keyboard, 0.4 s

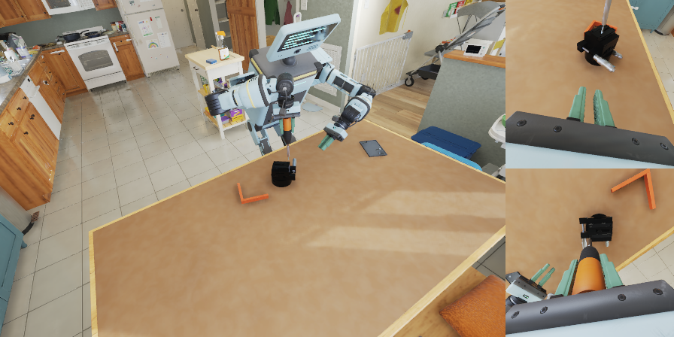R 93 569 951, 2 100 1, -100 2 2, 36. L 275 732 1029, -71 59 -39, -42 8 90, 15. Base. Camera 1617, -7 63 77, 99 11 0

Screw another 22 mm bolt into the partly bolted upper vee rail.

R> a2 f8 s2 k1 j1 x36 L> d96 f18 w18 i3 e4 l13 z5
